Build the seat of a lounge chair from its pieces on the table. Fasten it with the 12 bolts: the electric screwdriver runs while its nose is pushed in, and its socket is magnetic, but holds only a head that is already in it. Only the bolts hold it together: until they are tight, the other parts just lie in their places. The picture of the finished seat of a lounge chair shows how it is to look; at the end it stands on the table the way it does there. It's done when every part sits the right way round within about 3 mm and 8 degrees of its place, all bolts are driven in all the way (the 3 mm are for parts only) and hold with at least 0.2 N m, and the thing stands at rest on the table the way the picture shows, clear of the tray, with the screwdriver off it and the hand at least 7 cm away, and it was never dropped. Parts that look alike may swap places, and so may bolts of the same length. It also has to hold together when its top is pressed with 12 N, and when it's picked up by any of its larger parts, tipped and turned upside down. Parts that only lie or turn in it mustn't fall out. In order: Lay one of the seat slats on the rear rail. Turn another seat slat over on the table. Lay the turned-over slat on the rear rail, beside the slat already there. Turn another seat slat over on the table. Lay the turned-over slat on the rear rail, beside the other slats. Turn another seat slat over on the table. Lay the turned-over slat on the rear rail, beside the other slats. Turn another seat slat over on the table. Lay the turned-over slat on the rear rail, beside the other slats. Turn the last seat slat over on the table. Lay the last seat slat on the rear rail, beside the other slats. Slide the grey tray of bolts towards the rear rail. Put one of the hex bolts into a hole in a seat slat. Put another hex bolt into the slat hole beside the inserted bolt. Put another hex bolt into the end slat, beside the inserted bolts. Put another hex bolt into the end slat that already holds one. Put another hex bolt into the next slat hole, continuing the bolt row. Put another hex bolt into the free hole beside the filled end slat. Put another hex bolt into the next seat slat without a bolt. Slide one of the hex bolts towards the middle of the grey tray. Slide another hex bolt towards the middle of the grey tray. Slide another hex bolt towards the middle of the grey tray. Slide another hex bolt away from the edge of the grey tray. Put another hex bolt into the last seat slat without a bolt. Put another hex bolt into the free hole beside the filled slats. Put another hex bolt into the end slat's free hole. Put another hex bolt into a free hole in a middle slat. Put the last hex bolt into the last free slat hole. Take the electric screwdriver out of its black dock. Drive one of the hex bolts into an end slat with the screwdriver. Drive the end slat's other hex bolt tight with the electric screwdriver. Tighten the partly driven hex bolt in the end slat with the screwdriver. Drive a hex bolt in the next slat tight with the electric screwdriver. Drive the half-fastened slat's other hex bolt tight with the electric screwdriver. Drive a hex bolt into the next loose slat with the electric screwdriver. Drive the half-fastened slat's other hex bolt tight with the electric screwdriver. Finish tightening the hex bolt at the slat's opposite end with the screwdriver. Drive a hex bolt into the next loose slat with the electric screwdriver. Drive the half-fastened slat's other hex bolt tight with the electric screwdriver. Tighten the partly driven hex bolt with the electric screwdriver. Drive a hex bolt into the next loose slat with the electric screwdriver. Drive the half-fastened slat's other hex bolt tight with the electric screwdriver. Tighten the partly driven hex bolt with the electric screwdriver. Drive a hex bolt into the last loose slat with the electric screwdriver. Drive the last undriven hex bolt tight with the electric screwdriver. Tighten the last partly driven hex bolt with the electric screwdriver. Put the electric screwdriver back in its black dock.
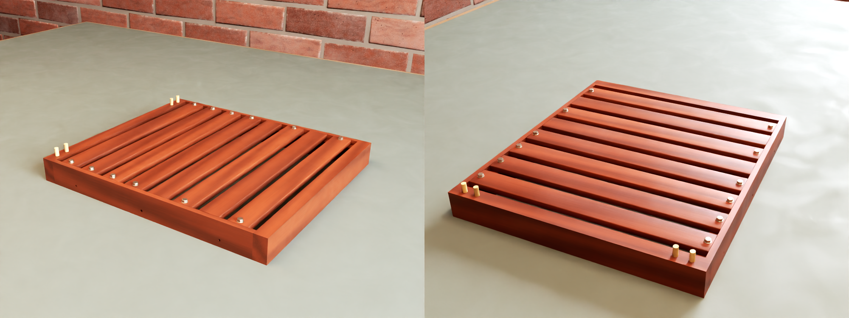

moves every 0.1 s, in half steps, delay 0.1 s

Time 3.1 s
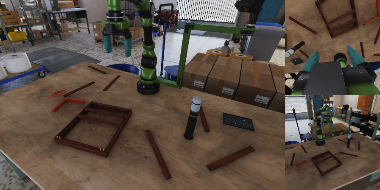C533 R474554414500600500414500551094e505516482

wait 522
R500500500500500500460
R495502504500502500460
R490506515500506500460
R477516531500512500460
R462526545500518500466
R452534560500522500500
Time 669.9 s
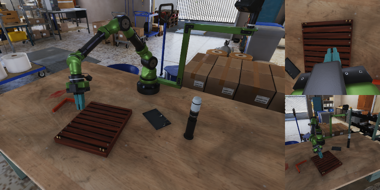C533 R428615397508591459402515516006e473530468

R587462474494548472500
R585468477494548469500
R583472476495548468500
R582478478496548466500
R580486486496546464500
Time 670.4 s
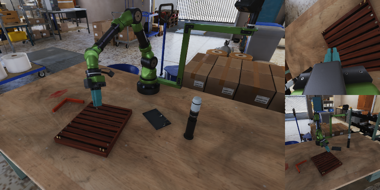C533 R452605390512586450428542555006e488522472

R577492491497544462500
R577498496498542461500
R578504499498542461500
R580508499499540459500
R578512503502538458500
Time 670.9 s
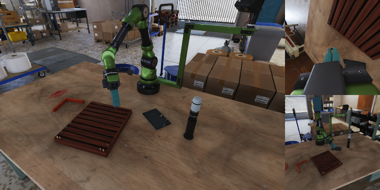C533 R474605388519579442476562575006e497518477

R577516505503538456500
R576520507504536454500
R577526509506534455500
R575534513508534455500
R568540516509532453500
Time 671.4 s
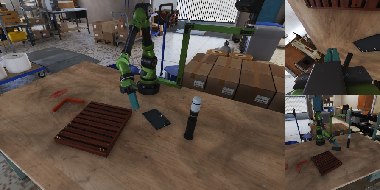C533 R495611390530571436530557577006e501517479

R566544517509530453500
R564548521512528452500
R562552524514528453500
R558558524515526456500
R551564523513522459500
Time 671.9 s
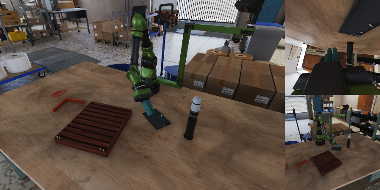C533 R513624396541562433570524567006e498519472

R542564520512516465500
R531558514509512475500
R519546508505508487500
R507534504503504495500
R502522501
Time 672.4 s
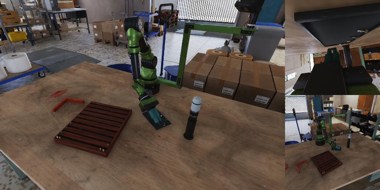C533 R522640400547557433581501558006e489530454

R499512502
hold
R500502500500500500514
R500500500500500500508
R500500500
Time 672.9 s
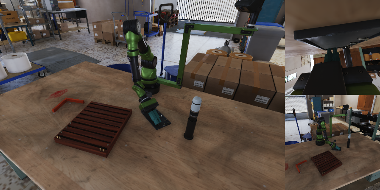C533 R522642400548557433582500558006e487533451

hold
hold
hold
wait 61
R500498500
R500494500
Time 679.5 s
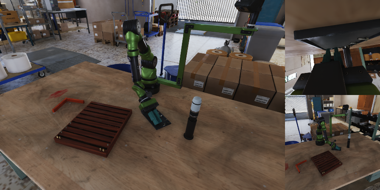C533 R522642400548557433582500558014e487533451

R500488500
R501478498
R499464497500500500508
R498452499
R497454501
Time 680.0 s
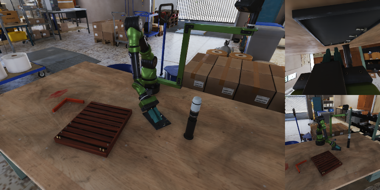C533 R522637399547557433582500558014e490529456

R498470499
R499494497
R499514497
R499524497502500501500
R500524500
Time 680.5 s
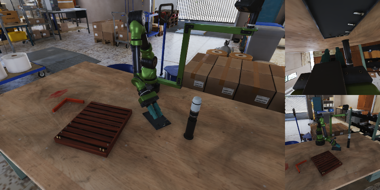C533 R521632399547557433582500558022e492525462

R500520500
hold
hold
hold
hold
hold
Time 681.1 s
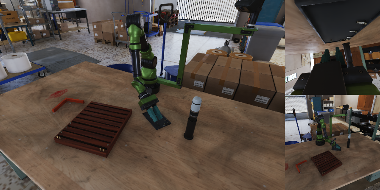C533 R521636399547558433582500558022e491527458

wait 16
R500500500500498500489
R500502500
R498506499500496500500
R499512502500494500500
R501518503500492500500
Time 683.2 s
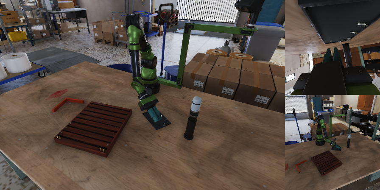C533 R521636399549558434580500560011e490528457

R503520504500490500500
R502518501500492500500
R503514499498494499500
R502510501
R500508500
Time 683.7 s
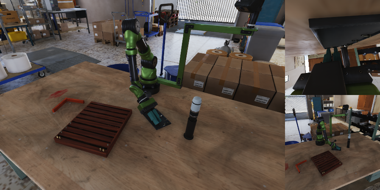C533 R522641399554557438576500565011e486532453

R500508500
R500506500
R500504500
hold
R499504502502500501500
R499504502502500501489
hold
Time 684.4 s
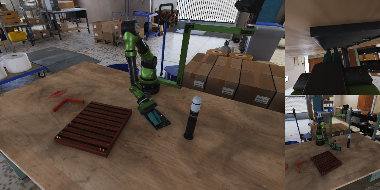C533 R522642399554557438576500565011e485534451

hold
hold
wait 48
R500500500
R499496502e495496509
R497486501
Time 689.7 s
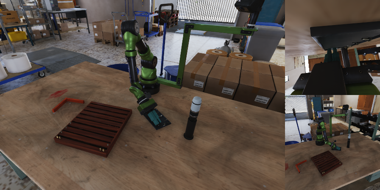C533 R522642399554557438576500565006e485534452

R495474497499500502500
R486466492497498510500
R469462486497498519500
R447462476495496531500
R425462471495494543500
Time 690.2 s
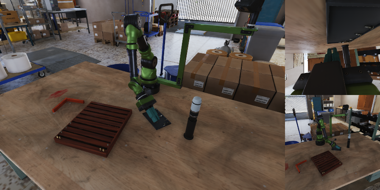C533 R518635398549560437575507566006e489527460

R412466469496492550500
R403470469497488553500
R399474473501486553500
R395478480507488551500
R396482487509486550500
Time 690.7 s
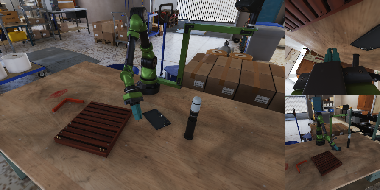C533 R493626390524576439556540572006e496521469

R395490494513484548500
R391496496518482543500
R389500500521480541500
R389502509523480537500
R389502518525480534500
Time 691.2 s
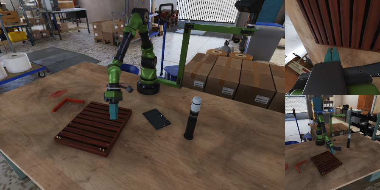C533 R463623388496588452524547585006e497522465

R389504525528480528500
R392508528530480525500
R394512534531478523500
R396518537533478520500
R407522539530480516500
